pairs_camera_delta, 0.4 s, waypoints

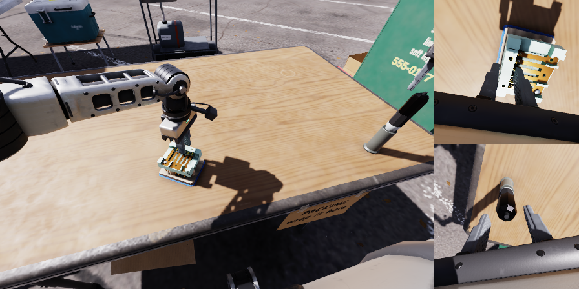R 534 -139 468, 0 66 75, -73 -52 45, 52. L -97 4 553, 0 66 75, -35 70 -62, 23. Base. Head -15 49. Camera 495, 0 -66 -75

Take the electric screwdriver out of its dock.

R: position x=+2 y=+32 z=+36 rotation rx=+0.0 ry=-0.4 rz=-1.3 | L: position x=+1 y=-7 z=-8 | base forward=+0 left=+0 turn_left=+0.0
